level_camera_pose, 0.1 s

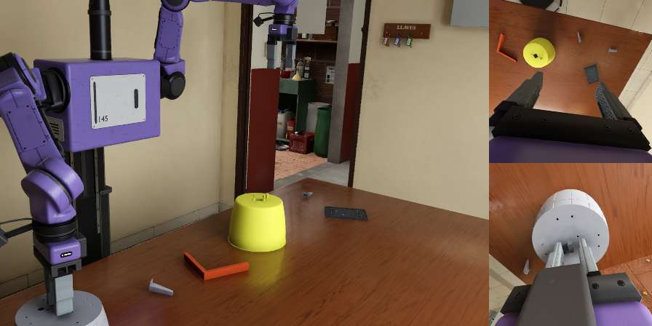R -300 460 758, -1 100 0, 62 1 -78, 30. L 121 96 1612, 0 100 0, 61 0 79, 94. Base. Camera 619, 1 26 97, 100 -4 0
R425615440499600500562501422030 L530524653500600500561500579094 B500500500

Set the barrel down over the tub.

R425616440499600500562500422030
